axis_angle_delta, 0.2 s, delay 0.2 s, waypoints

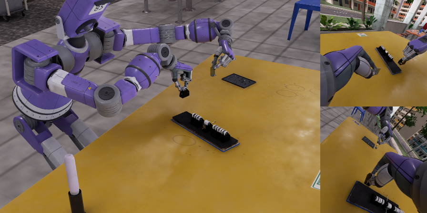R 480 227 142, 11 5 -99, 34 94 8, 6, tips 15 31 124, 16 60 125, 7 45 63, -10 44 55. L 523 439 162, -30 -64 -70, -91 42 0, 0, tips 16 -41 123, 17 -53 124, 7 -45 63, -11 -43 56. Base. Camera 1268 -1136 905, -49 73 -48, 84 54 -3

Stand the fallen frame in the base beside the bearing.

right position: -0.9 -2.8 -3.4; rotation: 0.65 0.27 0.71 0.3; gripper: 0.0; thumb: 0.1 0.8 -0.2; index: 0.1 -0.7 -0.2; middle: 0.0 0.0 0.0; ring: 0.0 0.0 0.0
left rotation: 0.98 0.17 0.08 0.7; thumb: 0.2 -0.7 -0.2; index: 0.1 0.7 -0.2; middle: 0.0 0.1 0.2; ring: 0.0 0.0 0.0
base: 0.0 0.0 0.0
